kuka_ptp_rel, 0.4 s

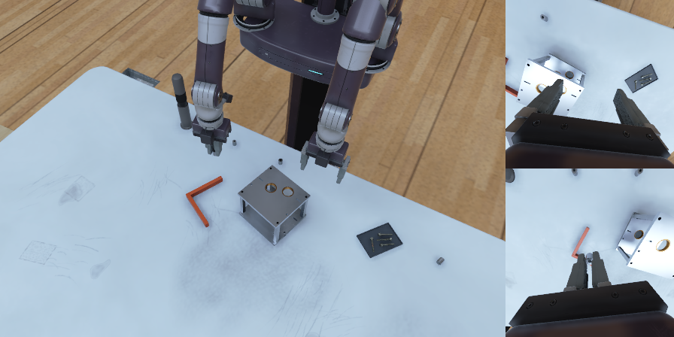R joints -14 34 30 87 -1 30 1, 460 -91 963, -1 -1 -100, -23 97 -1, 13. L joints 4 13 48 99 0 20 0, 379 210 968, 0 0 -100, -7 100 0, 94. Torso joints 809. Base. Camera 1018 362 1863, -50 -29 -81, -50 87 0

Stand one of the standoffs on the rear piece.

R: PTP_REL {A1 -8.35, A2 11.32, A3 -5.35, A4 -12.99, A5 0.31, A6 7.03, A7 -0.19}
R: GRIP(8.1)
